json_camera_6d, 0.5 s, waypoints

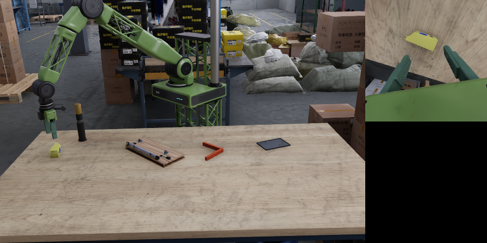R -665 66 1880, 4 93 37, 62 27 -73, 80. Base. Camera 845, -3 -93 -37
{"arm": {"position": [-0.665, 0.066, 1.880], "rotation": [0.782, -0.261, 0.566, 0.623, 0.272, -0.734], "gripper": 0.080}, "base": [0.000, 0.000, 0.000]}

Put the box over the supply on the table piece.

{"arm": {"position": [-0.665, 0.067, 1.881], "rotation": [0.780, -0.261, 0.569, 0.625, 0.274, -0.731], "gripper": 0.080}, "base": [-0.004, 0.004, -0.016]}
